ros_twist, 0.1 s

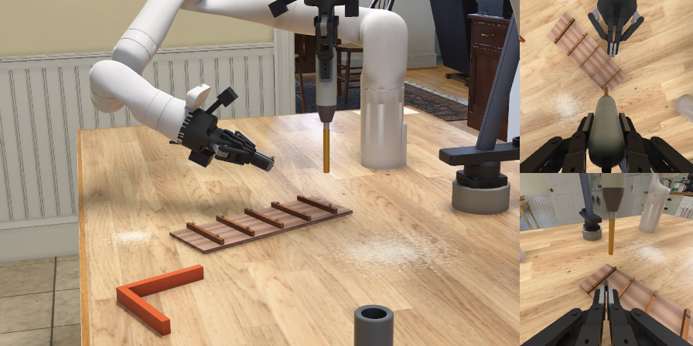R 383 -104 94, -82 39 -43, 43 90 0, 2. L 275 -40 266, 0 0 -100, -38 -93 0, 36. Camera 678 1230 450, -21 -94 -27, -97 22 -3

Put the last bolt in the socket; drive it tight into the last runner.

right_twist: {linear: {x: -0.016, y: 0.094, z: -0.043}, angular: {x: 0.06, y: 0.17, z: 0.62}}
right_gripper: {position: 0.001}
left_twist: {linear: {x: 0.004, y: -0.008, z: 0.017}, angular: {x: 0.00, y: 0.00, z: 0.64}}
left_gripper: {position: 0.026}
